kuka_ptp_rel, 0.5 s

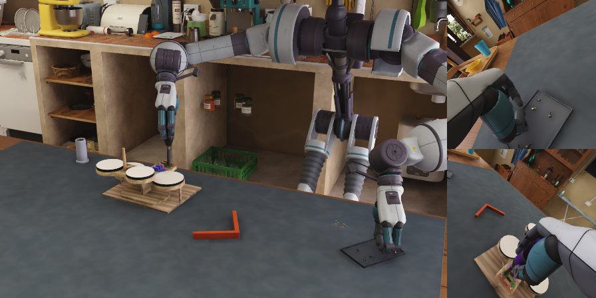R joints 27 75 4 123 71 -62 12, 610 -416 954, 4 2 -100, 94 34 4, 25, tips 23 35 153, 34 79 154, 9 81 154. L joints 83 58 -71 108 31 -75 84, 751 330 789, 4 -2 -100, -88 -48 -3, 0, tips 24 -45 133, 27 -72 135, 9 -54 93. Torso joints 419. Base. Camera 2017 472 1547, -84 -41 -37, -44 90 0

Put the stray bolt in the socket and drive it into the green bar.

R: PTP_REL {A1 0.56, A2 0.02, A3 -0.51, A4 -0.37, A5 0.13, A6 0.06, A7 -0.25}
R: GRIP(9.8)
